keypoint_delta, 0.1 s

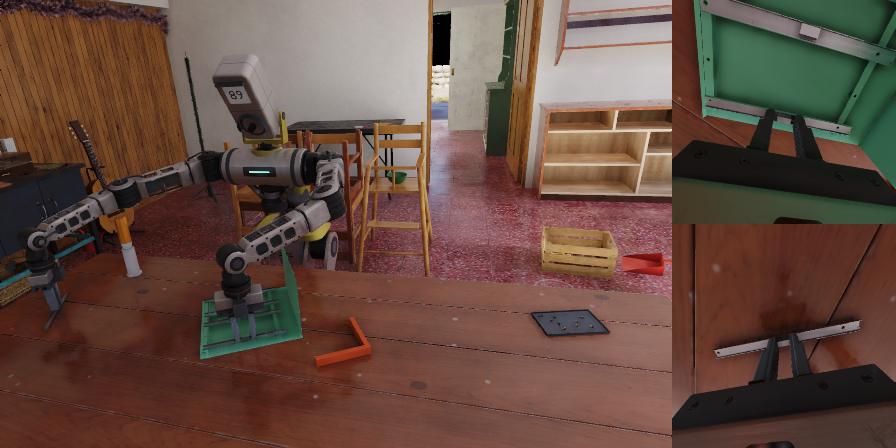R -871 632 1085, -1 100 0, -28 0 96, 17. L -267 630 886, 0 100 1, 96 0 27, 28. Base. Camera 1417, -2 37 93, 100 6 0

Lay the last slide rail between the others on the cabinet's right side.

R502471502494501517504501485 L500491500500501500500501500
